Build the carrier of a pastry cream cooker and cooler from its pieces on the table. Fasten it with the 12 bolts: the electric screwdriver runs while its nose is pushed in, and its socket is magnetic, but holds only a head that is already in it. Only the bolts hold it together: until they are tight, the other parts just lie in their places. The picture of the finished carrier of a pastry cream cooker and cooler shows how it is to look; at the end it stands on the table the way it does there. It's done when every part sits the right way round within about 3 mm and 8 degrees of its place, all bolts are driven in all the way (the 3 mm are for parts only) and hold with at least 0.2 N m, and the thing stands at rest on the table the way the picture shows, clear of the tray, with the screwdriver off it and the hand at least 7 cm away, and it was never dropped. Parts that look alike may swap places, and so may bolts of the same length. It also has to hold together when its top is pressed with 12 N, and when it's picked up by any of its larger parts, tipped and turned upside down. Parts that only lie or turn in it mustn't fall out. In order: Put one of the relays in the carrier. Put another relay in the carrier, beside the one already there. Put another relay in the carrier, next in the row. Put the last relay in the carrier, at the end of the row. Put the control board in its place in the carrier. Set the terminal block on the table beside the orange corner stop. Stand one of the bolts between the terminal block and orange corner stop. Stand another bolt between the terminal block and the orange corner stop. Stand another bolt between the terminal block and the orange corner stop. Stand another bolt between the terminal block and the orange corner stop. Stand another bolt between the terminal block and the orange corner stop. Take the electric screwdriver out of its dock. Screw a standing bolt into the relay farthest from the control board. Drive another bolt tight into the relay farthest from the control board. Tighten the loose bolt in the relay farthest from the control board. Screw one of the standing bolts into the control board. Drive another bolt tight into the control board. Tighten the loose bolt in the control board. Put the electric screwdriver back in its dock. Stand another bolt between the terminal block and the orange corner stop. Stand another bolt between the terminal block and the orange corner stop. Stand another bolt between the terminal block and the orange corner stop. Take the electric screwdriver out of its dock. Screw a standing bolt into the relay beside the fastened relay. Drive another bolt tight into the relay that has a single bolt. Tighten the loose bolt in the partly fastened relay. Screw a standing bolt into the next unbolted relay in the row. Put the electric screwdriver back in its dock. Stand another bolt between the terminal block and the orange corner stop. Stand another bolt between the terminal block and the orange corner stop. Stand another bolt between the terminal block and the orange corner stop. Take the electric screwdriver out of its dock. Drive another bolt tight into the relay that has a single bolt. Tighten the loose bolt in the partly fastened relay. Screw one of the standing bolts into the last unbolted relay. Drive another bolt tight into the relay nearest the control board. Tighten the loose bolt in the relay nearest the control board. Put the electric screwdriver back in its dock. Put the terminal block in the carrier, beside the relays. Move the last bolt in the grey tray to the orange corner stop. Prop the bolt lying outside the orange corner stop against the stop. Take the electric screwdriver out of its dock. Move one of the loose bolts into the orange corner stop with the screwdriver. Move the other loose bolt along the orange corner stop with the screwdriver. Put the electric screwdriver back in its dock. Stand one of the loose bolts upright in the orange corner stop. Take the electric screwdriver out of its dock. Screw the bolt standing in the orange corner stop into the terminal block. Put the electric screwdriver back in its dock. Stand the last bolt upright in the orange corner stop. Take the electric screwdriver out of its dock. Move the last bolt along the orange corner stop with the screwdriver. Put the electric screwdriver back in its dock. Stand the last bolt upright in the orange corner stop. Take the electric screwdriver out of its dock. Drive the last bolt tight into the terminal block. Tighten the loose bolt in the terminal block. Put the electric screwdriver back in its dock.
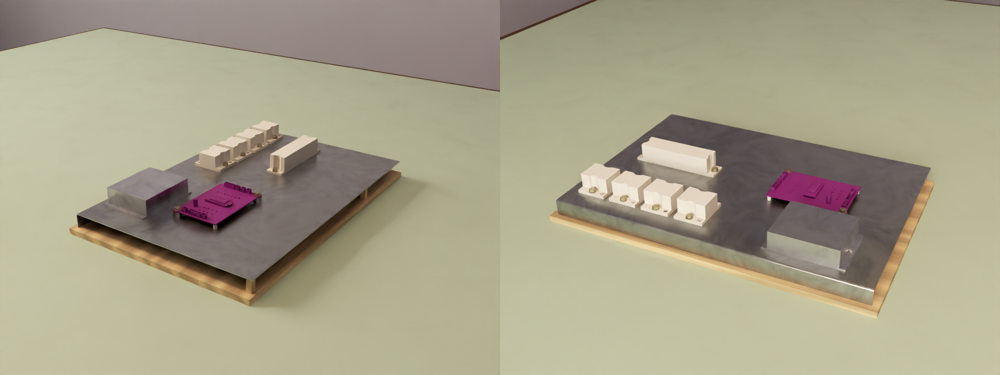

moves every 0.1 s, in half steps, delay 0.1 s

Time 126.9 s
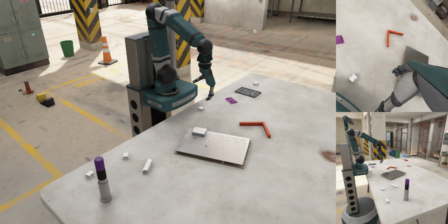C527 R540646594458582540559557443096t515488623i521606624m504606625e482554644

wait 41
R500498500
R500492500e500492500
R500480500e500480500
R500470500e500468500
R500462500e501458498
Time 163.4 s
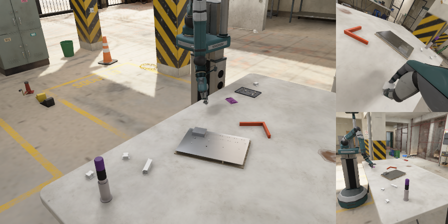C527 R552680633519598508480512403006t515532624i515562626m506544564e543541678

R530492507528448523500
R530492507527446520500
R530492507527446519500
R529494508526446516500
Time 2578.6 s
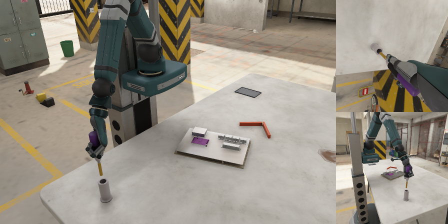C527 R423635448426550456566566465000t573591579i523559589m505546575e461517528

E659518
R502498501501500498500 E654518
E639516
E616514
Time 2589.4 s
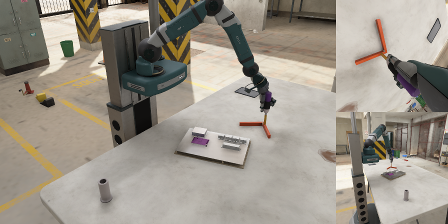C527 R631659565565550443516564575000t570593578i522555587m505544573e548538576

R499486503
R502486506
R506486511502498499500
R511484520500496500500
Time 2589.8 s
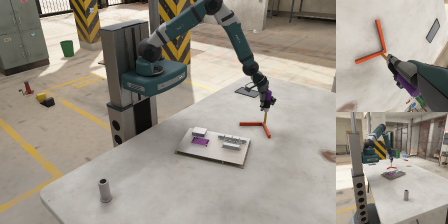C527 R631657566565550443516564575000t570593578i522555587m505544573e547536576

R513482525500496500500
R511484526502496499500
R506490519
R503494509501498502500
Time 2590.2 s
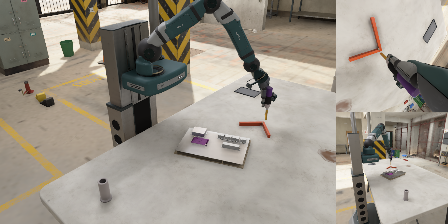C527 R634654570567550445515564575000t570593578i522555587m505544573e546536578

hold
hold
hold
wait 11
R501500504499498503500
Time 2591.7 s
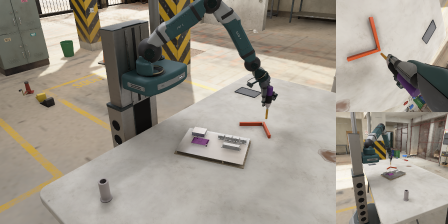C527 R634654571567550445514564575000t570593578i522555587m505544573e546535578

R504500505496492506500
R504500505496492508500
hold
hold
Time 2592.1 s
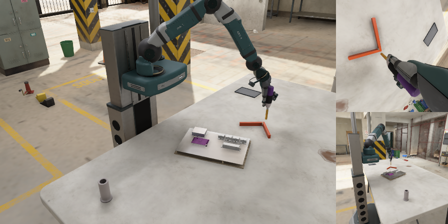C527 R635654571567551446509567574000t570593578i522555587m505544573e546536578

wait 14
R498500501
R494502500
R487506498500500500500
R482508497
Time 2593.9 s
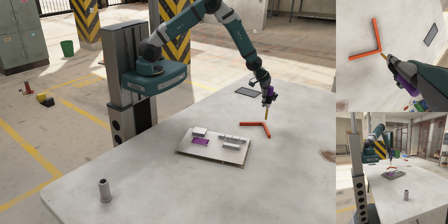C527 R634655571567551446509567574000t570593578i522555587m505544573e546536578

R483510499
R485510501
R489510499
R494508500
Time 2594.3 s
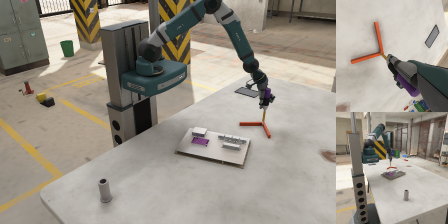C527 R631657571567550446509567574000t570593578i522555587m505544573e546536578

R497506503
R499504503
hold
R498502501
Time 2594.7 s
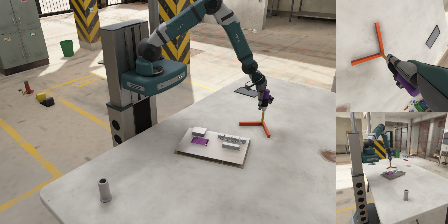C527 R630659571567550446509567574000t570593578i522555587m505544573e547537578

hold
R500502500i500497495
hold
hold
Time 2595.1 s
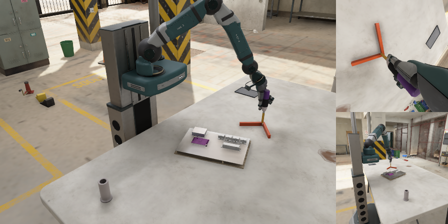C527 R630659571567551446509567574000t571593579i522555587m505544573e547537578

Rm500500494
hold
hold
hold
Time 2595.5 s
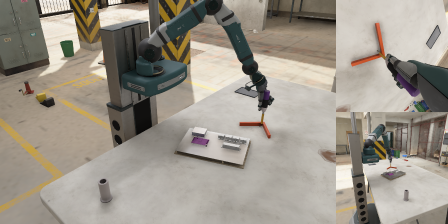C527 R631659570567551446509567574000t573591579i522555587m505544573e547537578

hold
hold
hold
hold
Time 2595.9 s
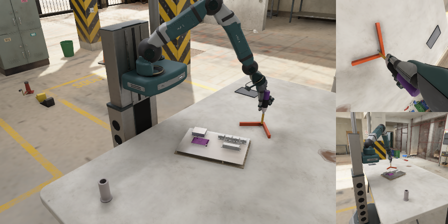C527 R631659570567550446509567574000t573591579i522555587m505544573e547537578

R499498503
R499496504
R499492504
R499488504
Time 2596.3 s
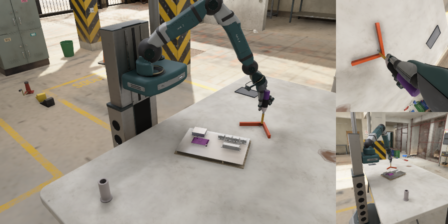C527 R631659571567550446509567574000t573591579i522555587m505544573e547537578

R499486504
R499484503
R499482503
R498486501
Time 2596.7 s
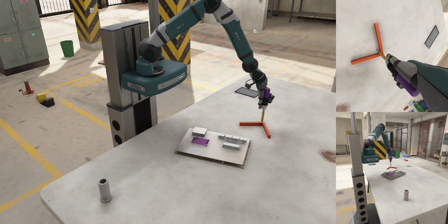C527 R631656571567550446509567574000t573591579i522555587m505544573e546535578

R501490502
R516492505
R530492507
R521496506
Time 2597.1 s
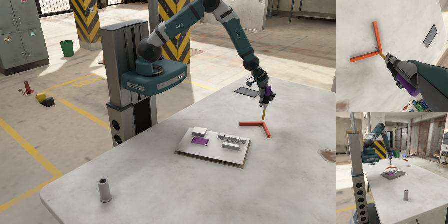C527 R633654571567551446509567574000t573591579i522555587m505544573e545535578

R506498504
hold
hold
hold
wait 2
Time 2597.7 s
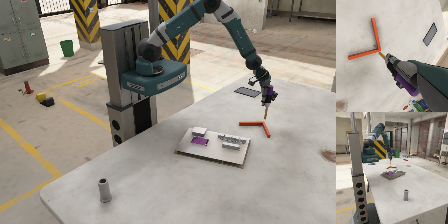C527 R635654572567551446509567574000t573591579i522555587m505544573e546536578

R499498503501500502500
hold
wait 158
R487502494500502500500
R470504480502504499500
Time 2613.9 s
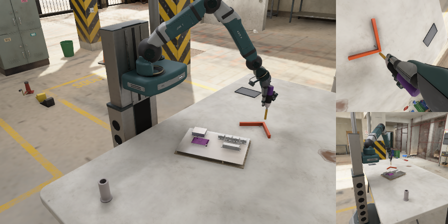C527 R634654571567551446509567574000t573591579i522555587m505544573e546535578

R451506468502508499500
R437508456504512499500
R431512449503514497500
R431512449503514497500
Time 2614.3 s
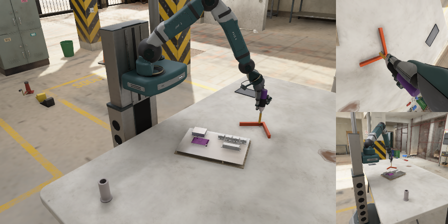C527 R621656562564550442516565574000t573591579i522555587m505544573e543532574

R434510454502514499500
R442510458502512499500
R458514470502508499500
R477518482500506500500
